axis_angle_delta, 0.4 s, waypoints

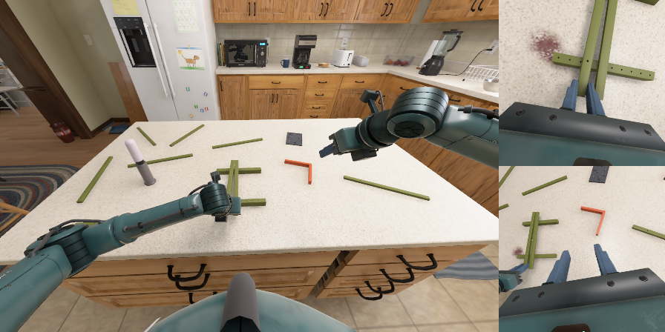R 491 -249 263, 63 11 -77, 18 -98 0, 45. L 473 65 39, 49 -1 -87, -3 -100 -1, 17. Base. Head -2 39. Camera 115 -3 523, 78 -3 -63, -4 -100 0

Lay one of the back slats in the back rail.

right position: 0.0 0.0 0.0
left position: -0.2 0.0 0.0; rotation: -0.14 0.87 0.47 1.1; gripper: 0.0
base: 0.0 0.0 0.0
